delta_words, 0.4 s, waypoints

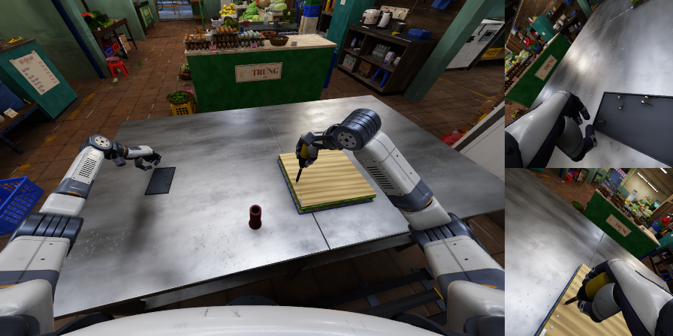R 178 412 412, -6 100 1, -26 -3 97, 27, tips 16 24 124, 25 65 125, 6 66 125, -10 43 56, -22 42 51. L -454 572 525, 4 100 5, -62 6 -78, 3, tips 17 -34 106, 18 -60 108, 6 -43 74, -10 -41 66, -22 -39 59. Base. Head 0 48. Camera 599, 0 74 67, 100 0 0

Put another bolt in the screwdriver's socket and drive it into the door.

R down 6 near 1 close 15t503529490i498488496m499488496r500500500l501499501 L right 0 close 1t500500501i500500500m500500499r500500500l500500500 B500500500
